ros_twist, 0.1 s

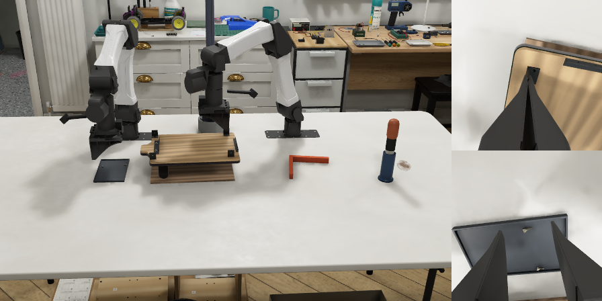R 299 -385 53, 2 -2 -100, -100 -6 -2, 48. L 236 47 108, -1 -1 -100, 100 4 -1, 0. Camera 1876 -40 835, -90 5 -44, 5 100 0

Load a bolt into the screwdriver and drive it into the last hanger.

right_twist: {linear: {x: 0.017, y: 0.065, z: -0.035}, angular: {x: 0.01, y: -0.13, z: 0.34}}
right_gripper: {position: 0.044}
left_twist: {linear: {x: 0.000, y: 0.000, z: 0.000}, angular: {x: 0.00, y: 0.00, z: 0.00}}
left_gripper: {position: 0.000}
